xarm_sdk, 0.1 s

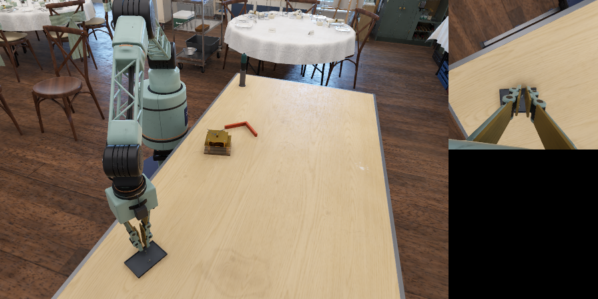R 15 -967 42, 0 0 -100, 83 55 0, 11. Base. Camera 211 -1591 867, 8 80 -59, 100 -9 2
arm.set_servo_cartesian([15.5, -967.4, 41.5, -179.9, -0.1, 123.5])
arm.set_gripper_position(51)
base.move(0.0, 0.0, 0.0)

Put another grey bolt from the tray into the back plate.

arm.set_servo_cartesian([20.5, -976.6, 38.5, -179.9, -0.1, 119.0])
base.move(0.1, 0.2, 0.0)
